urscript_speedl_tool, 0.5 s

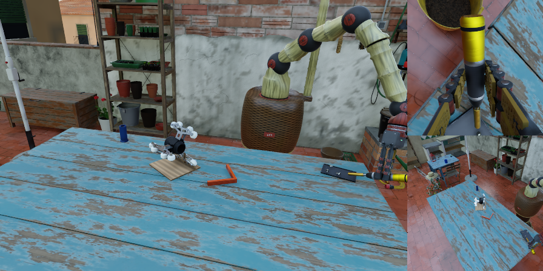R 755 575 928, -16 94 -32, -83 -30 -48, 30. Base. Camera 664, 1 41 91, 100 -2 0

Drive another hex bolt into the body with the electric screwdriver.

speedl(in_tool([-0.022, 0.003, 0.003, 0.00, 0.00, 0.00]), a=5)
rq_move(255)
set_base([0.000, 0.000, 0.000])
